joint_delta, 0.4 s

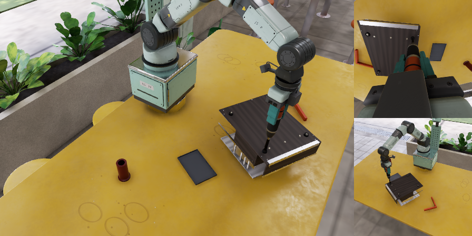R joints 12 40 -3 75 2 65 0, 558 -165 309, 0 0 -100, -26 -97 0, 34. Camera 673 -879 911, -42 60 -68, 82 57 0

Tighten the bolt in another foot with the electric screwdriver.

R500501500495500504500466
